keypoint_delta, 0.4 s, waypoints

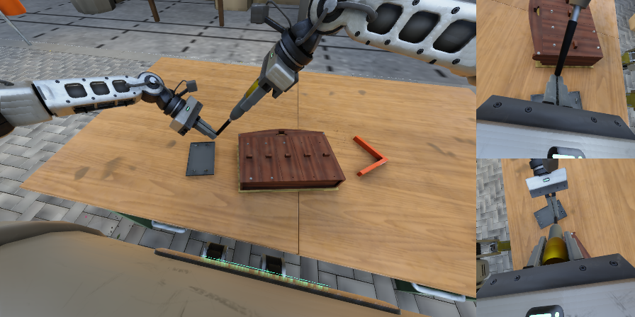R 24 234 340, -56 82 11, 20 0 98, 34. L -82 376 362, 72 68 -15, -20 0 -98, 2. Base. Head 11 55. Camera 1239, 0 82 58, 100 0 0

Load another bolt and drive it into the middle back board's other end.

R496505501502501510499500491 L500499500502499504501499495
